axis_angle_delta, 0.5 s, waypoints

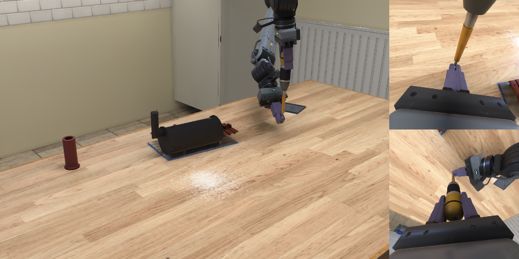R 482 2 272, 7 10 -99, -82 57 0, 36. L 467 6 71, 72 -32 -61, -42 -91 -1, 2. Base. Camera 1435 -1183 647, -71 59 -38, 64 77 -1

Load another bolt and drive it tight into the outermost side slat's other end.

right position: 0.0 -0.1 -0.6; rotation: -0.63 0.17 0.76 0.1; gripper: 0.0
left position: 0.0 0.0 0.0; rotation: 0.02 -0.99 -0.14 0.1; gripper: 0.0
base: 0.0 0.0 0.0
